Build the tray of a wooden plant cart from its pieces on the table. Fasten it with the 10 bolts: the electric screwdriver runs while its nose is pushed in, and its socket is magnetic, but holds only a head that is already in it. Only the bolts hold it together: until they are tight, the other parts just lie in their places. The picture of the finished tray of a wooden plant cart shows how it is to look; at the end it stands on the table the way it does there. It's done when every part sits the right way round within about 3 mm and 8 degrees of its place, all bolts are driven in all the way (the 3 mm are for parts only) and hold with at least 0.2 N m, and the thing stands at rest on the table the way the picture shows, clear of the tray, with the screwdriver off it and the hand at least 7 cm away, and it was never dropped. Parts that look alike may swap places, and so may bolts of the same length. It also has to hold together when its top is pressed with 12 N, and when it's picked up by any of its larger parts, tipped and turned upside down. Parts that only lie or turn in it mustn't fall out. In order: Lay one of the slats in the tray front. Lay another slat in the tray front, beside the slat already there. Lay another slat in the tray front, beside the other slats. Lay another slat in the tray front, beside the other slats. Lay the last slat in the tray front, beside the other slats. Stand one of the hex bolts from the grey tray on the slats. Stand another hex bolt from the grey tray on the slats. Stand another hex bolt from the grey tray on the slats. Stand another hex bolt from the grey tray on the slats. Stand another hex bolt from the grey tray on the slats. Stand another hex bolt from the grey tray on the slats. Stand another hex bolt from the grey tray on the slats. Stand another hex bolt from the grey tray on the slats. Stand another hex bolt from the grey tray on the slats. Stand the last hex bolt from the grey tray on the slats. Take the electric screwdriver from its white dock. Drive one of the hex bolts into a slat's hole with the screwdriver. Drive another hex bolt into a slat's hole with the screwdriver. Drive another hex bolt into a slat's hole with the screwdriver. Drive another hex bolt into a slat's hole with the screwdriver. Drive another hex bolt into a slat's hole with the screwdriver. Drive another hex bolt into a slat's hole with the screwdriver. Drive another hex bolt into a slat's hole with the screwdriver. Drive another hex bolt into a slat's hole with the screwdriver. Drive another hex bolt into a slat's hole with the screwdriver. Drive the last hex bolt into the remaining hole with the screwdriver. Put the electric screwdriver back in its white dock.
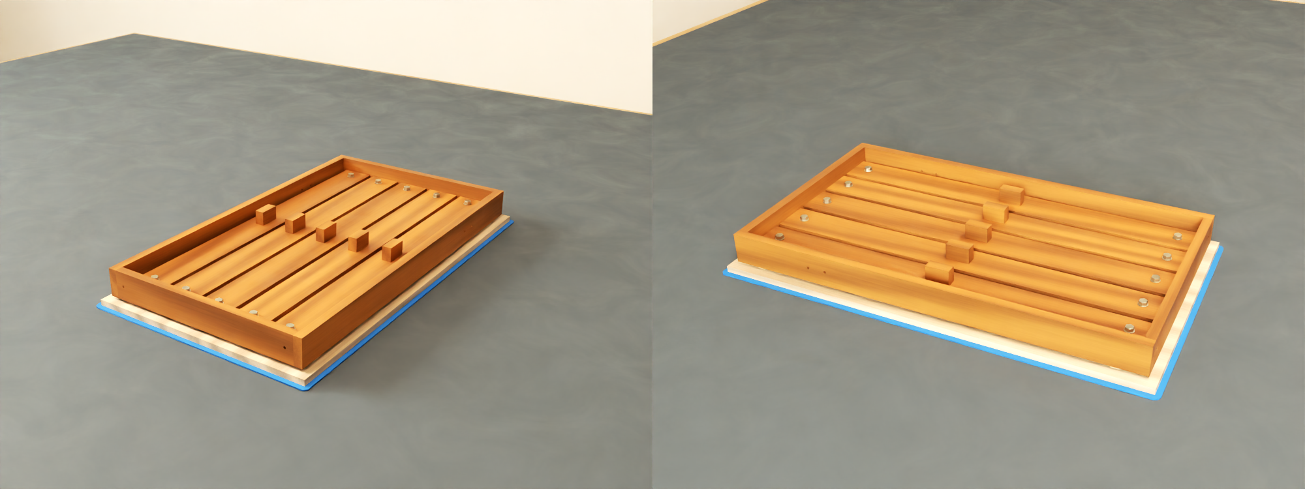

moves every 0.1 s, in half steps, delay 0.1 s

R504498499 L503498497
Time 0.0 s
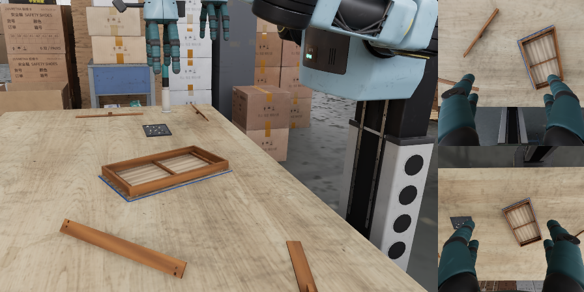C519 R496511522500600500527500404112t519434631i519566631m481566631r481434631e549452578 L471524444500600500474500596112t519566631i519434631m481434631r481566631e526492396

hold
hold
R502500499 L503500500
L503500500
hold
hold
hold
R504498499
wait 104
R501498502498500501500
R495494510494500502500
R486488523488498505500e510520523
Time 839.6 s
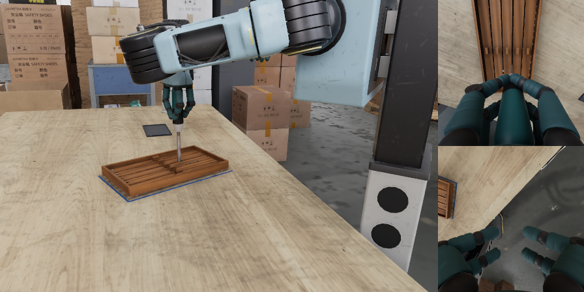C519 R537536574500600500550499587031t519477609i519523609m481523609r481477609e610503577 L473565501501600499438501579000t521505629i519492630m481497628r481508631e468518424

hold
hold
hold
hold
hold
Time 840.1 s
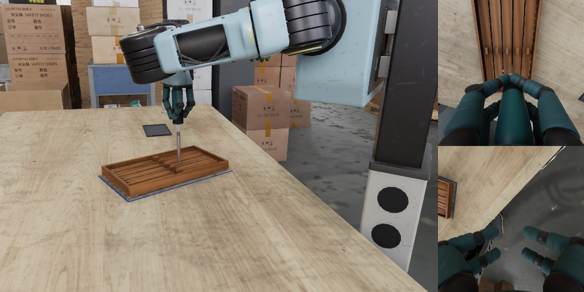C519 R537536574500600500550499587031t519477609i519523609m481523609r481477609e610503577 L473565501501600499438501579000t521505629i519492630m481497628r481508631e468518424

hold
hold
hold
hold
L503500497501502502500
L500500497501516502500
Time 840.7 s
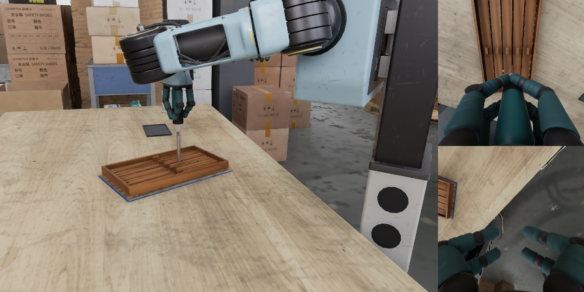C519 R537536574500600500549499587031t519477609i519523609m481523609r481477609e609503577 L473565501501600499438501579000t521505629i519492630m481497628r481508631e468518424

L500498497500536500500
L499498496500564500500
L499498498500586500500
L499496496500602500500
L499496496500608500500
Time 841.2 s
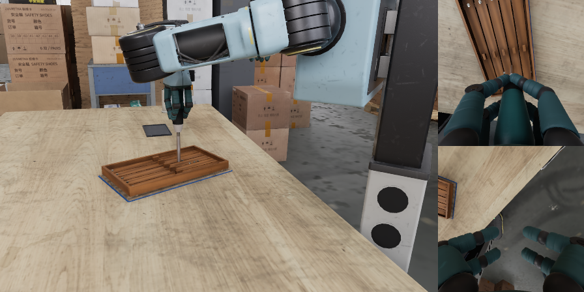C519 R537536574500600500549499587031t519477609i519523609m481523609r481477609e609503577 L473565500501600499462501592000t521505629i519492630m481497628r481508631e468517424

L499496496502606499500
L497496497502598499500
L497496497502578499500
L499496498501552502500
L500496497501512502500
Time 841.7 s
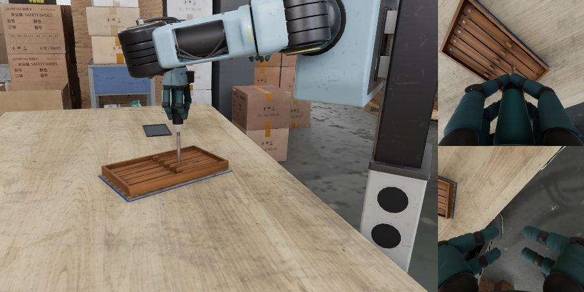C519 R537536574500600500550499587031t519477609i519523609m481523609r481477609e610503577 L472565500501600499528501596000t521505629i519492630m481497628r481508631e468515424

L502496499501472502500
L503496497500430500500
L503498497500400500500
L503498497500382500500
L504498499500378500500
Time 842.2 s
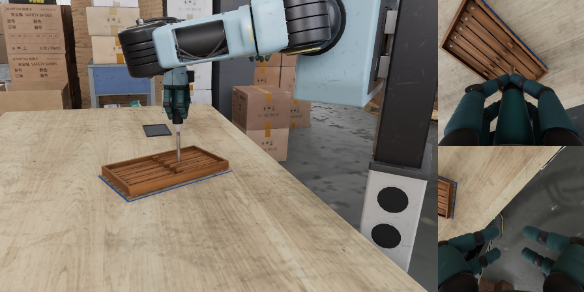C519 R537536574500600500550499587031t519477609i519523609m481523609r481477609e610503577 L472565500501600499510501600000t521505629i519492630m481497628r481508631e468515424

L504498499500388500500
L504498499500406500500
L503498497500436500500
hold
hold
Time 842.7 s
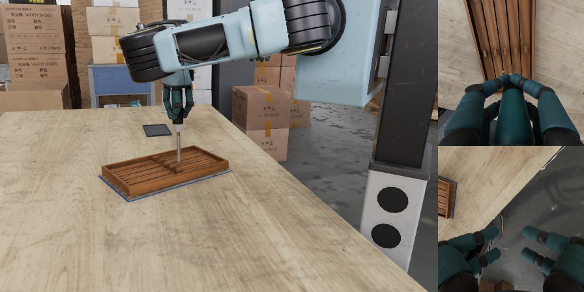C519 R537536574500600500549499587031t519477609i519523609m481523609r481477609e610503577 L473565501501600499443501582000t521505629i519492630m481497628r481508631e468517424

hold
hold
hold
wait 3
L500494497
L500488497
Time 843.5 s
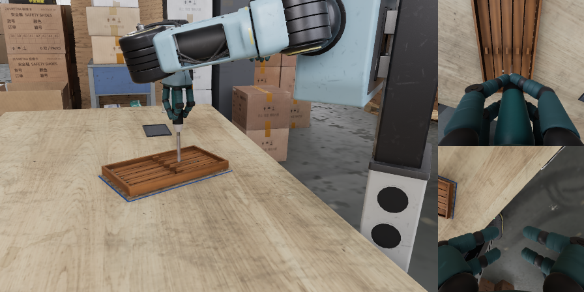C519 R537536574500600500550499587031t519477609i519523609m481523609r481477609e610503577 L473565501501600499438501579000t521505629i519492630m481497628r481508631e468517424

L502480499
L503472497
L504464499
L504462499
L504466499
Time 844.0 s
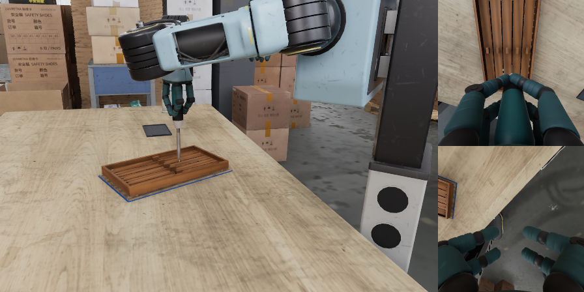C519 R537536574500600500549499587031t519477609i519523609m481523609r481477609e610503577 L473562501501600499438501579000t521505629i519492630m481497628r481508631e468516424

L504474502
L503482500
hold
L503494497
hold
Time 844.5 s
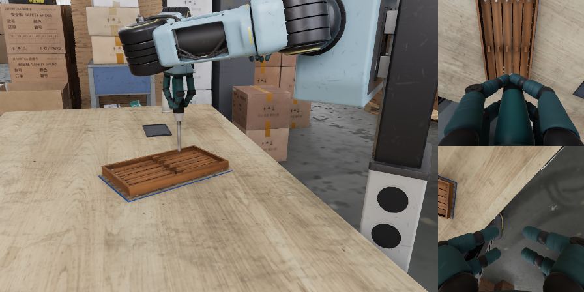C519 R537536574500600500550499587031t519477609i519523609m481523609r481477609e610503577 L473557501501600499438501579000t521505629i519492630m481497628r481508631e468514425

hold
hold
hold
hold
hold
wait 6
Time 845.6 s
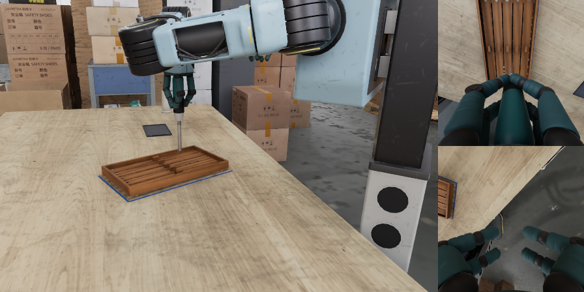C519 R537536574500600500550499587031t519477609i519523609m481523609r481477609e610503577 L473557501501600499438501579000t521505629i519492630m481497628r481508631e468514425

hold
hold
hold
hold
hold
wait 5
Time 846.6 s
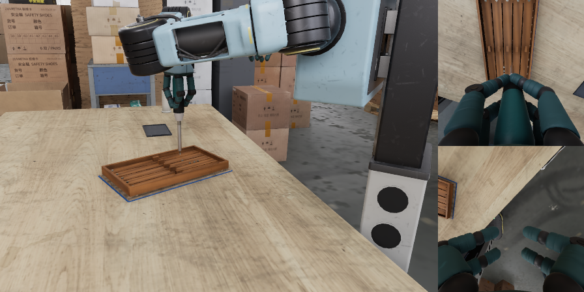C519 R537536574500600500550499587031t519477609i519523609m481523609r481477609e610503577 L473557501501600499438501579000t521505629i519492630m481497628r481508631e468514425

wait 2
L507498505
L516498512
L532498530
L546498547
L558498563
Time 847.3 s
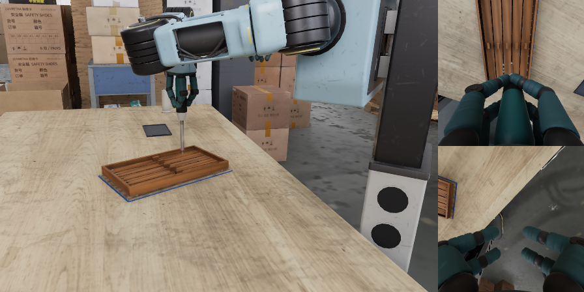C519 R537536574500600501550499587031t519477609i519523609m481523609r481477609e610503577 L476557504501600499438501579000t521505629i519492630m481497628r481508631e468514428

L562496571
L557496562
L542496545
L527496524
hold
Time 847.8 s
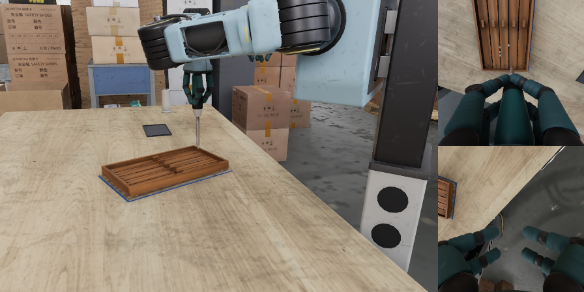C519 R537536574500600500550499587031t519477609i519523609m481523609r481477609e609503577 L486557516501600499438502579000t521505629i519492630m481497628r481508631e473513440

L506496500503498500500
hold
L502498499
hold
hold
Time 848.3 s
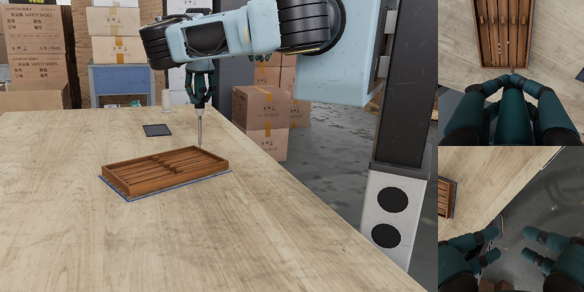C519 R537536574500600500549499587031t519477609i519523609m481523609r481477609e609503577 L487557517501600500438501578000t521505629i519492630m481497628r481508631e474513441

hold
hold
hold
hold
hold
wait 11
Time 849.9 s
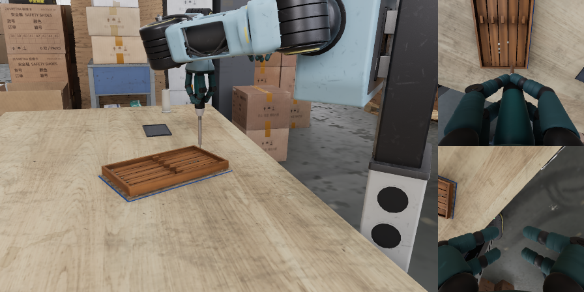C519 R537536574500600500550499587031t519477609i519523609m481523609r481477609e609503577 L487557517501600500438501578000t521505629i519492630m481497628r481508631e474513442

hold
hold
hold
hold
hold
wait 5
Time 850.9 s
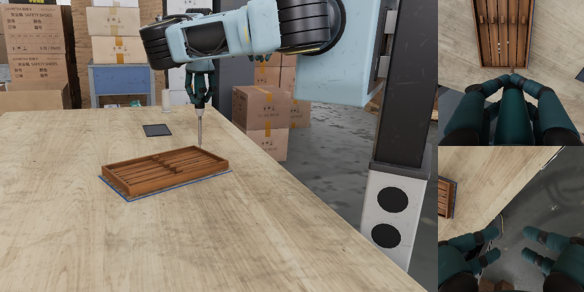C519 R537536574500600500550499587031t519477609i519523609m481523609r481477609e609503577 L487557517501600500438501578000t521505629i519492630m481497628r481508631e474513442

hold
hold
hold
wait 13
L500502494
L498508491501502502500
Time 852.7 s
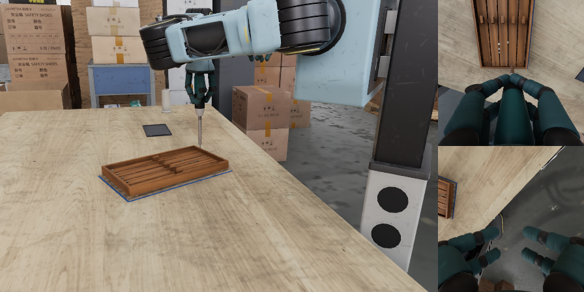C519 R537536574500600500550499587031t519477609i519523609m481523609r481477609e609503577 L487557517501600500438501578000t521505629i519492630m481497628r481508631e474513442

L498514491
L498516494
L499516496
L499514496
L502510496
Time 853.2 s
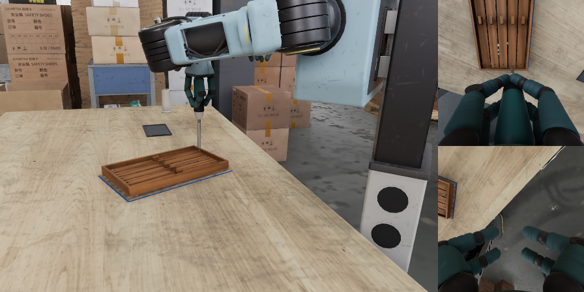C519 R537536574500600500549499587031t519477609i519523609m481523609r481477609e609503577 L487560516501600500438500579000t521505629i519492630m481497628r481508631e474515441

L502506496
hold
hold
hold
hold
hold
